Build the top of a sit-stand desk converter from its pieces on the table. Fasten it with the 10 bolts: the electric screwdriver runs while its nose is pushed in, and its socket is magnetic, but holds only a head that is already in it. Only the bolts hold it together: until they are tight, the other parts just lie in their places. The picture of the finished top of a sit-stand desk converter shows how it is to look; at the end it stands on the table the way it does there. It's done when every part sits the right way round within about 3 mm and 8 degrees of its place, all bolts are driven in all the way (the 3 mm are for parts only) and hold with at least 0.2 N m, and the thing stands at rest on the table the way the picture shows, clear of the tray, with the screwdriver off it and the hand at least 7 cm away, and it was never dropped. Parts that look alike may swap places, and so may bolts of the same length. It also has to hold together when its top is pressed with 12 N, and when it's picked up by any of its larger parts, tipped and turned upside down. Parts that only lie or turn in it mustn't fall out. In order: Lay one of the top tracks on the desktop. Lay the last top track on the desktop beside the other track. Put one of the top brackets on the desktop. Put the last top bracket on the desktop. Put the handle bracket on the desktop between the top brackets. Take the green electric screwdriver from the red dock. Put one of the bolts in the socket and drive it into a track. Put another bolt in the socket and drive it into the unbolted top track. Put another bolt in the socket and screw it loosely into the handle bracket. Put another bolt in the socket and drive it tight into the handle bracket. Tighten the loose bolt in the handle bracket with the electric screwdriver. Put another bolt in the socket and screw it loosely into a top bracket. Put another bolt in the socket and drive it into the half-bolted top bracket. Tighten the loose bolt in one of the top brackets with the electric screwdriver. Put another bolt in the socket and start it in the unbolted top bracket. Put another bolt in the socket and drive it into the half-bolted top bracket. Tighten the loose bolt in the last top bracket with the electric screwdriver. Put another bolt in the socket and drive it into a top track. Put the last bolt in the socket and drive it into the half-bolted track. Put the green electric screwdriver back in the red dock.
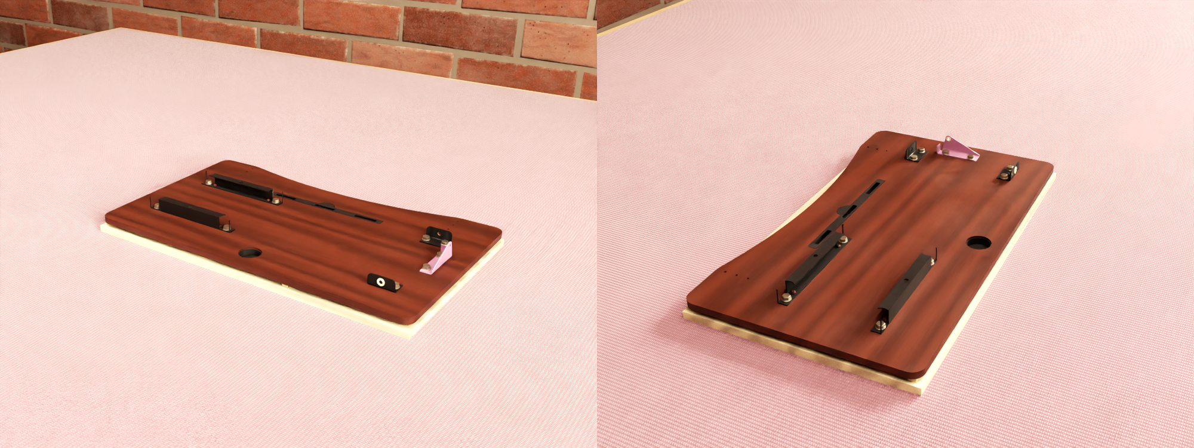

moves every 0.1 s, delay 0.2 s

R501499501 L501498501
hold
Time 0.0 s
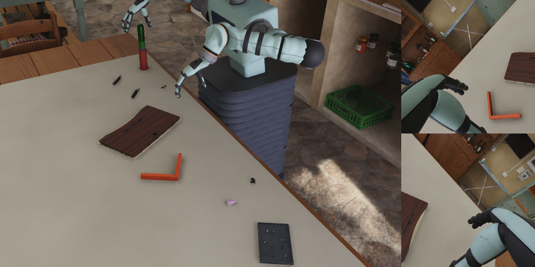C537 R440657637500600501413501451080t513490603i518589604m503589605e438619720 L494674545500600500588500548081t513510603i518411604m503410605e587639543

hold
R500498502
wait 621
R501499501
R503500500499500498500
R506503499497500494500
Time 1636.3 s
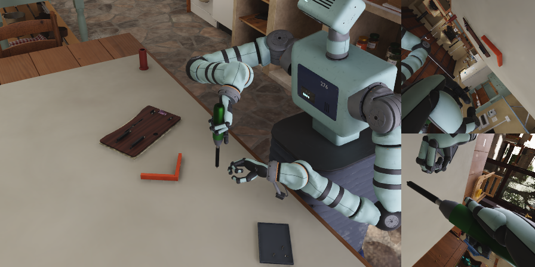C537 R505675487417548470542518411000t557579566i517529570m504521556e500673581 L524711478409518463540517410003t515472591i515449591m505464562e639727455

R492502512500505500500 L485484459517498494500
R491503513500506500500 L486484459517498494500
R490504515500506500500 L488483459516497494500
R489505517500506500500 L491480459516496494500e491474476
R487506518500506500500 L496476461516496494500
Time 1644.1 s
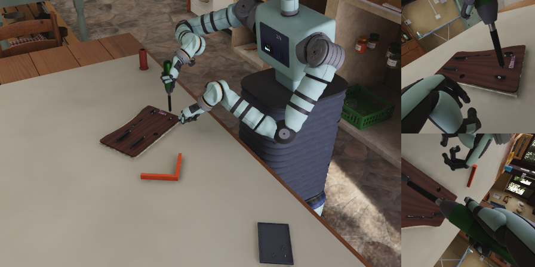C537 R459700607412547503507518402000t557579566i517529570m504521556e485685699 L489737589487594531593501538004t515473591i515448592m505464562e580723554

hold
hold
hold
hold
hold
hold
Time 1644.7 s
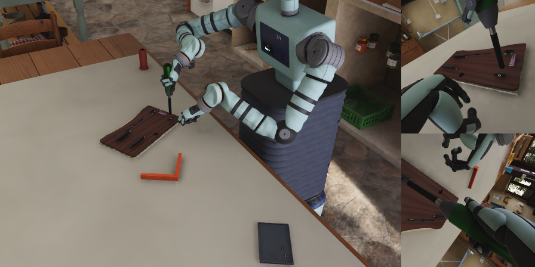C537 R459702606412548502508518402000t557579566i517529570m504521556e485686699 L489738588487594531593501538004t515473591i515448592m505464562e580723554

hold
hold
hold
hold
hold
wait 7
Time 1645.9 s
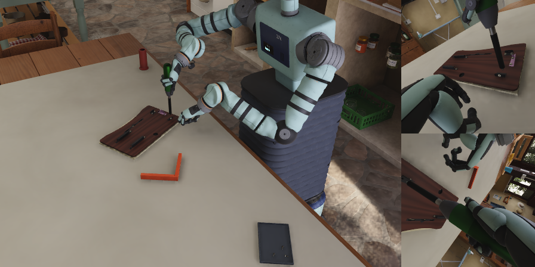C537 R459702606412548502508518402000t557579566i517529570m504521556e485686699 L489738588487594531593501538004t515473591i515448592m505464562e580723554

hold
hold
hold
hold
hold
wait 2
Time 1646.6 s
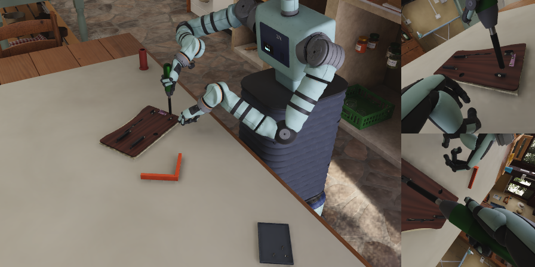C537 R459702606412548502508518402000t557579566i517529570m504521556e485686699 L489738588487594531593501538004t515473591i515448592m505464562e580723554

hold
hold
hold
hold
hold
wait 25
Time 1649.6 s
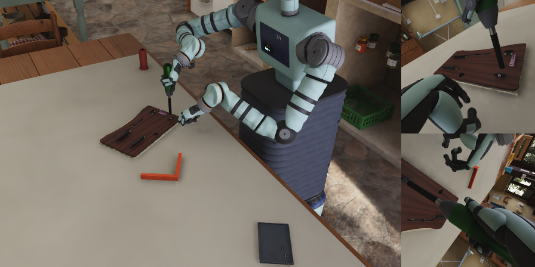C537 R459702606412548502508518402000t557579566i517529570m504521556e485686699 L489738588487594531593501538004t515473591i515448592m505464562e580723554

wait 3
R502500500
R501505501
R501506501
R502504500
R502501500
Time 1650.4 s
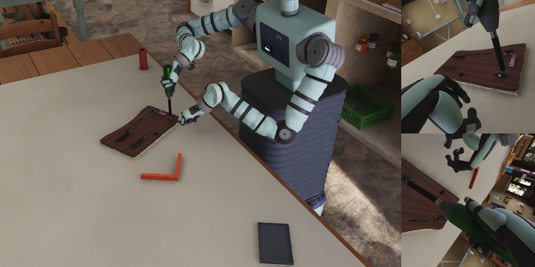C537 R459704607412548502508518402000t557579566i517529570m504521556e486687699 L489738588487594531593501538004t515473591i515448592m505464562e580723554

R502499500
hold
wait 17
R502499500
hold
R502499500
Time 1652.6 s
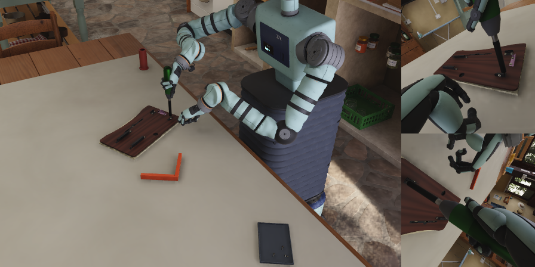C537 R459706607412548502508518402000t557579566i517529570m504521556e486688700 L489738588487594531593501538004t515473591i515448592m505464562e580723554

R502499500
hold
R502498499
hold
hold
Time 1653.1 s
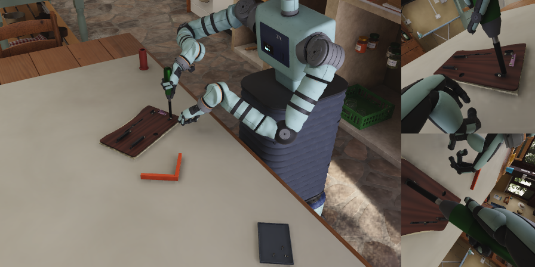C537 R459706607412548502508518402000t557579566i517529570m504521556e486688700 L489738588487594531593501538004t515473591i515448592m505464562e580723554

hold
R501498501
R501498500
R502498499
hold
R502498501
R501499501
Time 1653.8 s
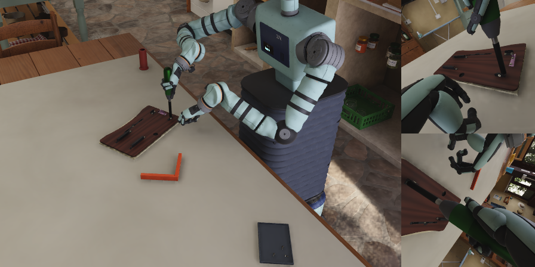C537 R459706606412548502508518402000t557579566i517529570m504521556e486689699 L489738589487594531593501538004t515473591i515448592m505464562e580723554

R500499499
R502498499
R504497500
R502497501
R500498501
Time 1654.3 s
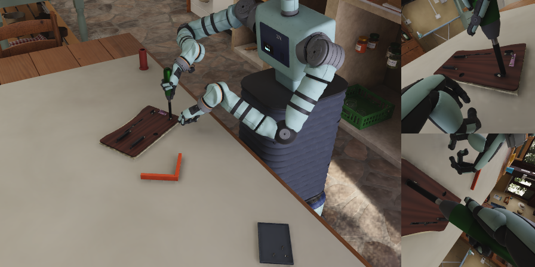C537 R459707606412548502508518402000t557579566i517529570m504521556e486689699 L489738589487594531593501538004t515473591i515448592m505464562e580723554

hold
R502498500
R503498499
hold
hold
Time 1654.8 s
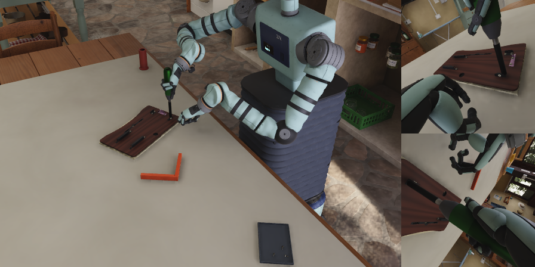C537 R459707607412548502508518402000t557579566i517529570m504521556e486689700 L489738589487594531593501538004t515473591i515448592m505464562e580723554

hold
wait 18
R501498501
R500498501
hold
R501498500
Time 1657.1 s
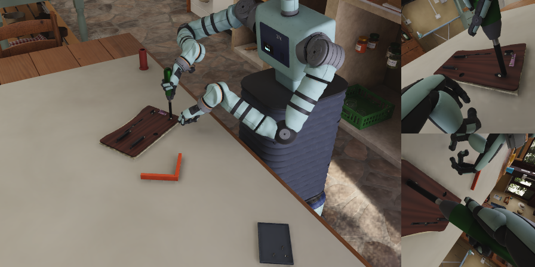C537 R460707607412548502508518402000t557579566i517529570m504521556e486689700 L489738588487594531593501538004t515473591i515448592m505464562e580723554

R501499500
R501500500
hold
hold
hold
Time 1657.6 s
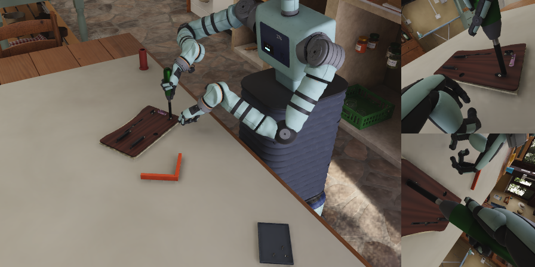C537 R459707607412548502508518402000t557579566i517528570m504521556e486689700 L489738589487594531593501538004t515473591i515448592m505464562e580723554

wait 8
R502499500
R503498499
R504498499
R504498499
R502498500
R499498502
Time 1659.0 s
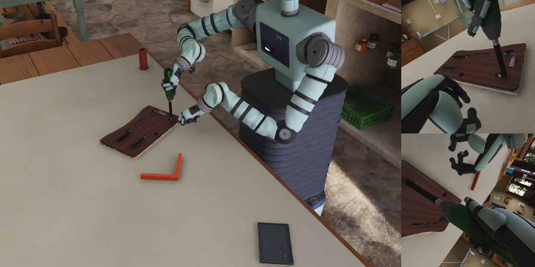C537 R460707606412548502508518402000t557579566i517528570m504521556e486689699 L488738588487594531593501538004t515473591i515448592m505464562e580723554

R500498500
R502498497
R503498499
R502498503
R500499501
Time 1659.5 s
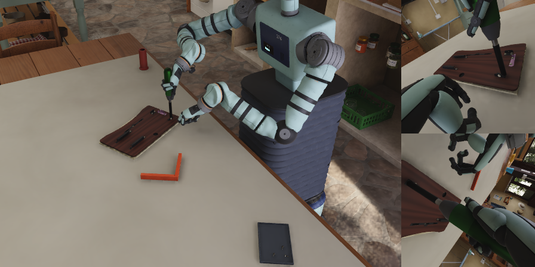C537 R460707606412548502508518402000t557579566i517528570m504521556e486689699 L489738589487594531593501538004t515473591i515448592m505464562e580723554

R500499497
R502499498
R503499502
R501499502
R498499500
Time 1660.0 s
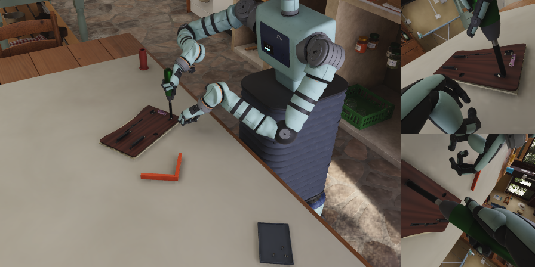C537 R460707606412548502508518402000t557579566i517528570m504521556e486689699 L489738588487594531593501538004t515473591i515448592m505464562e580723554

R500499499
R504499499
R503499500
R500499500
hold
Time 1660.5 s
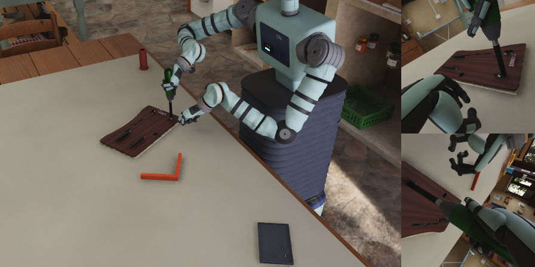C537 R460707606412548502508518402000t557579566i517528570m504521556e487689699 L489738588487594531593501538004t515473591i515448592m505464562e580723554

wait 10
R501498500
R502497500
R502496500
R501496500
hold
hold
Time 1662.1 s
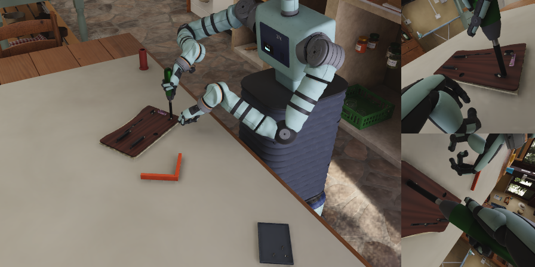C537 R460707606412548502508518402000t557579566i517528570m504521556e486689699 L488738588487594531593501538004t515473591i515448592m505464562e580723554

hold
hold
hold
hold
hold
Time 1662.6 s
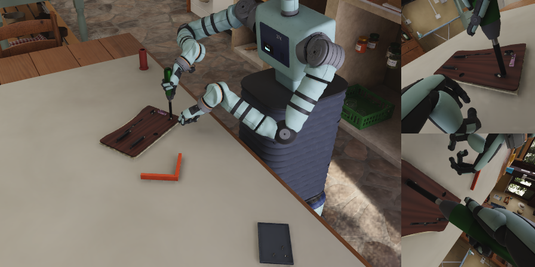C537 R460707606412548502508518402000t557579566i517528570m504521556e486689699 L489738588487594531593501538004t515473591i515448592m505464562e580723554

hold
hold
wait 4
R501498501
R500498502
hold
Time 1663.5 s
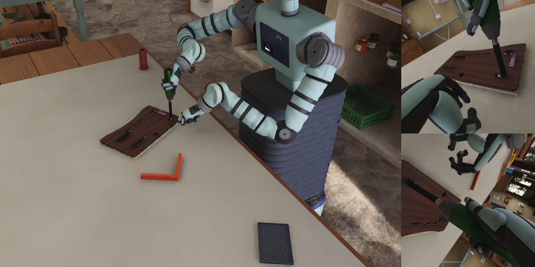C537 R460707606412548502508518402000t557579566i517528570m504521556e486689699 L489738588487594531593501538004t515473591i515448592m505464562e580723554

R501498500
R501499500
R501500500
hold
hold
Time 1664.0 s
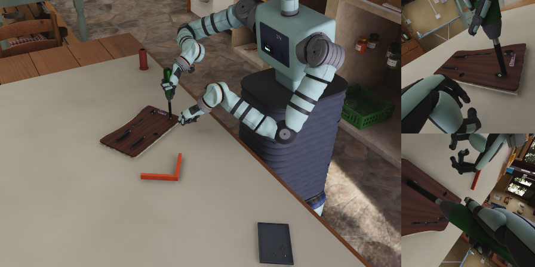C537 R459707607412548502508518402000t557579566i517528570m504521556e487689700 L489738588487594531593501538004t515473591i515448592m505464562e580723554

hold
hold
hold
R501499500
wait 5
R502499500
R503498499
R504498498
R504498498
R502498499
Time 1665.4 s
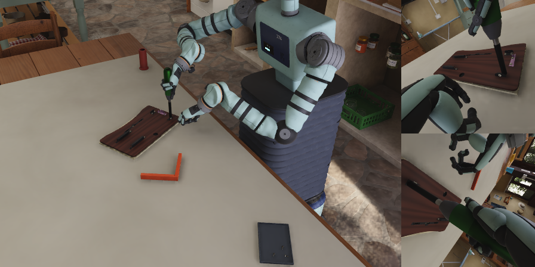C537 R459707607413548502508518402000t557579566i517528570m504521556e487689700 L489738589487594531593501538004t515473591i515448592m505464562e580723554

R498498501
R499498501
R503498501
R504498500
R500498499
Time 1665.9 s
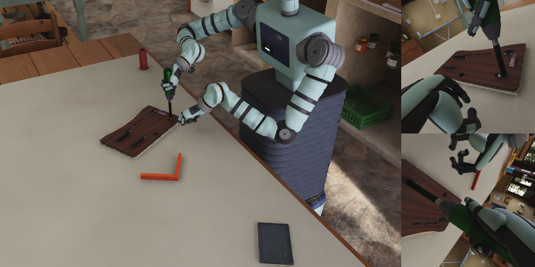C537 R459707606412548502508518402000t557579566i517528570m504521556e487689699 L489738588487594531593501538004t515473591i515448592m505464562e580723554

hold
R502498502
R503498502
R501498498
R501498498
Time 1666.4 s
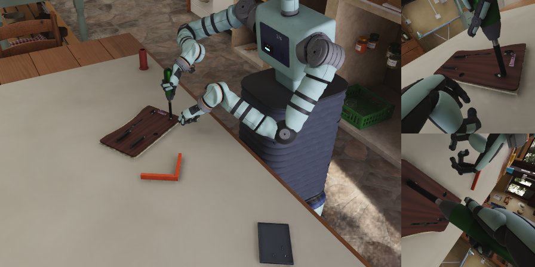C537 R460707607412548502508518402000t557579566i517528570m504521556e487689700 L489738588487594531593501538004t515473591i515448592m505464562e580723554

R501498502
R502498502
R503498498
hold
R501499500
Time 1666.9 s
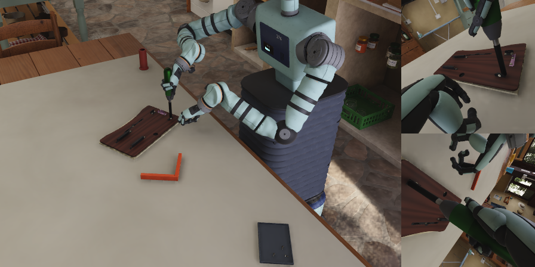C537 R460707607412548502508518402000t557579566i517528570m504521556e487689700 L489738588487594531593501538004t515473591i515448592m505464562e580723554

R500499501
hold
hold
hold
hold
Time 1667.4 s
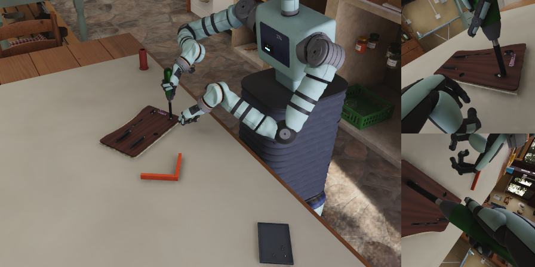C537 R460707606412548502508518402000t557579566i517528570m504521556e487690699 L489738589487594531593501538004t515473591i515448592m505464562e580723554

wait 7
R502500500
R502501500
R501502500
R500503500
hold
hold
R501501500
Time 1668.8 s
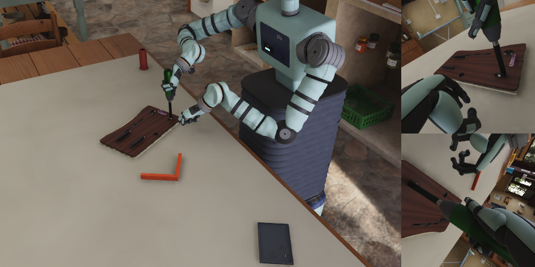C537 R459708606412548502508518402000t557579566i517528570m504521556e487690699 L489738589487594531593501538004t515473591i515448592m505464562e580723554

hold
hold
hold
hold
R501500500
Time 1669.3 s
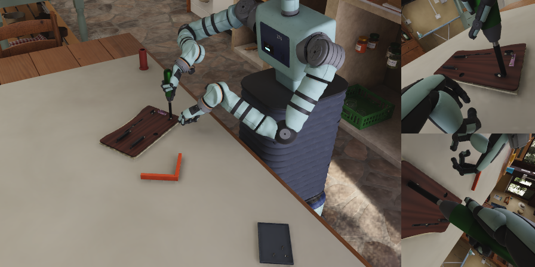C537 R459708606413549502508518402000t557579566i517528570m504521556e487690699 L489738588487594531593501538004t515473591i515448592m505464562e580723554

R501498500
hold
hold
hold
R502499500
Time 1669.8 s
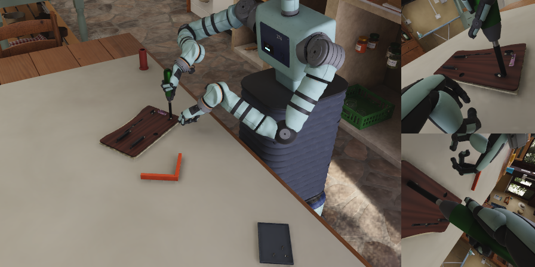C537 R459708606413549502508518402000t557579566i517528570m504521556e487690699 L489738588487594531593501538004t515473591i515448592m505464562e580723554

hold
R501499500
hold
hold
hold
hold
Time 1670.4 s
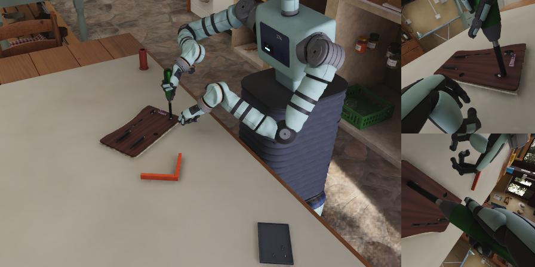C537 R459708606412548502508518402000t557579566i517528570m504521556e487690699 L489738588487594531593501538004t515473591i515448592m505464562e580723554

hold
R501474500
R501412498e478451486
R503405498
R505501500
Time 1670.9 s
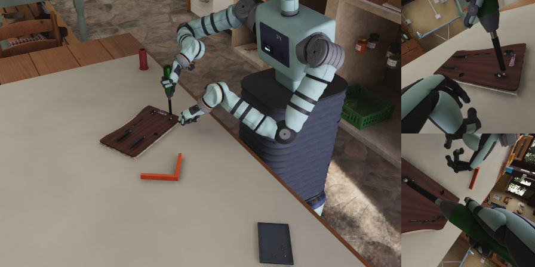C537 R459699606413549502508518402000t557579566i517528570m504521556e486688699 L488738589487594531593501538004t515473591i515448592m505464562e580723554

R503572501
R502551502
hold
R503497500
hold
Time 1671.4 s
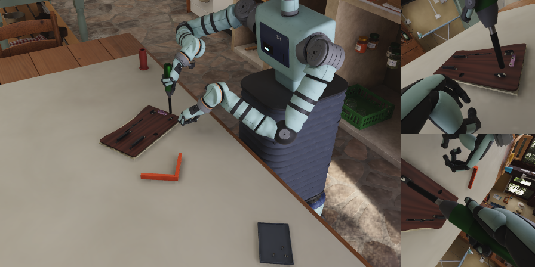C537 R460702606412548502508518402000t557579566i517528570m504521556e485687698 L488738589487594531593501538004t515473591i515448592m505464562e580723554

hold
hold
hold
hold
hold
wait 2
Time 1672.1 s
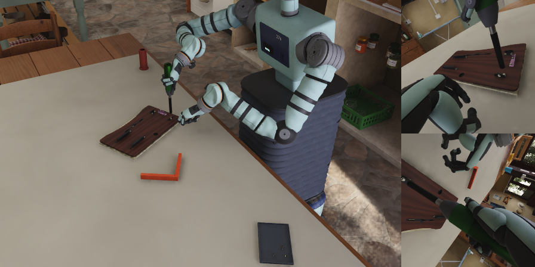C537 R460702606412548502508518402000t557579566i517528570m504521556e485687699 L489738588487594531593501538004t515473591i515448592m505464562e580723554

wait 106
L501498500
L501494500
R502497500 L502490500
R502496500 L503487498500502500500
R502495500 L505485496499504501500
R502494499 L508486492498507502500
R502493499500499500500 L511488488497511502500
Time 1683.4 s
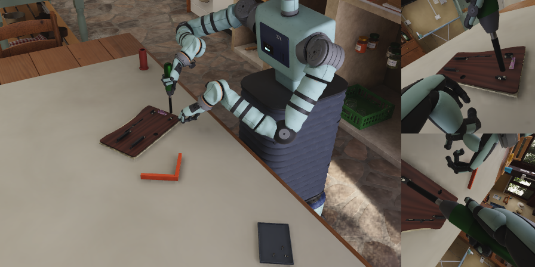C537 R460701606412548502508518402000t557579566i517528570m504521556e485687699 L489735588487594531593501537004t515473591i515448592m505464562e579722553

R502492498 L514492485496514503500
R503490497 L516496483496516504500
R503488496 L517497482496517504500
R504487495500499500500 L516497482495517503500
R504486495 L516498483496517503500
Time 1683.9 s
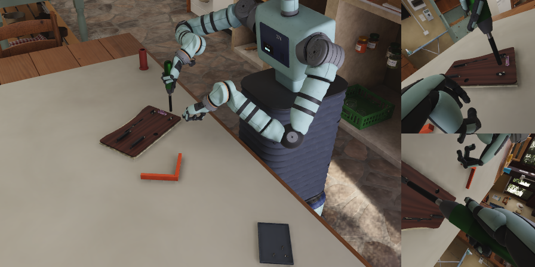C537 R460699606412548501508518402000t557579566i517528570m504521556e484685698 L495731581488595527599508515004t515473591i515448592m505464562e585720542

R505485494 L516498483496517503500
R506484492500499500500 L516498482496517502500
R506483491 L516499482496517502500
R506482490500499500500 L516499481496517503500
R506481489 L516498481496518503500
